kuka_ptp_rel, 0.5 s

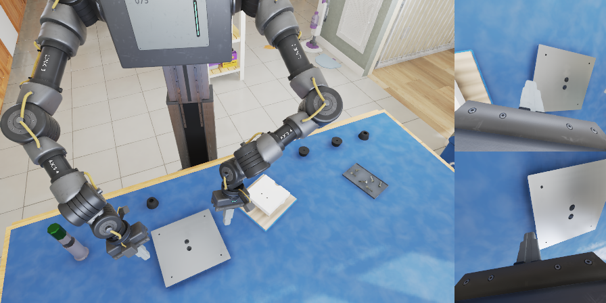R joints 64 18 -99 58 -46 -2 -74, 593 -136 72, 11 30 -95, -37 90 24, 0. L joints 56 26 -92 91 -51 -38 -25, 506 125 88, 28 -17 -94, 25 -94 24, 0. Torso joints 896. Base. Camera 935 114 929, -66 3 -75, 7 100 -2

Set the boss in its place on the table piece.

R: PTP_REL {A1 -0.42, A2 -0.48, A3 -0.22, A4 -1.02, A5 0.49, A6 0.25, A7 -0.41}
R: GRIP(0.3)
L: PTP_REL {A1 -1.62, A2 -0.90, A3 -0.61, A4 -2.94, A5 2.76, A6 0.49, A7 -1.94}
L: GRIP(0.1)
